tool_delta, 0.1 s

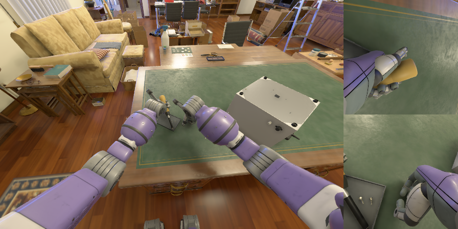R 79 540 374, -31 94 -11, 63 29 72, 2, tips 18 35 107, 18 59 108, 7 43 74, -10 40 66. L -10 495 519, 64 18 74, 46 -87 -19, 0, tips 65 -96 79, 20 -32 80, 5 -27 63, -11 -28 55. Base. Head -5 50. Camera 550, 0 77 64, 100 0 0

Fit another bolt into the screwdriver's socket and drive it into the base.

R500500500500500500499t500500500i501500501m500500500r500500500 L500497500508501502500t499500501i501500493m500498498r500498497 B500500500 E500500
